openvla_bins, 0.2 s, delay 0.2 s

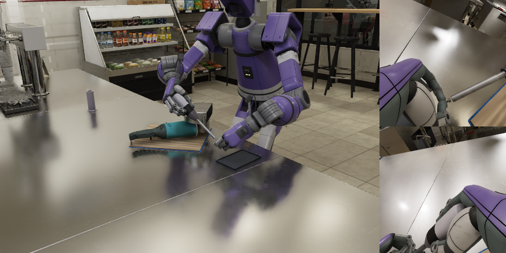R -12 -67 1308, 68 71 -18, -67 51 -53, 29, tips 15 22 124, 23 66 125, 6 67 126, -10 43 55. L 102 60 1292, -53 37 76, 60 -47 65, 0, tips 18 -39 107, 19 -51 108, 7 -45 63, -10 -43 56. Base. Camera 572, -2 -94 -34

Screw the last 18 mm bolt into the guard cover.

130 130 127 128 128 128 38 128 128 128 128 128 128 128 128 128 128 128 128 128 128 128 128 128 128 2 128 128 128 128 128 128 128 128 128 128 128 128 128 128 128
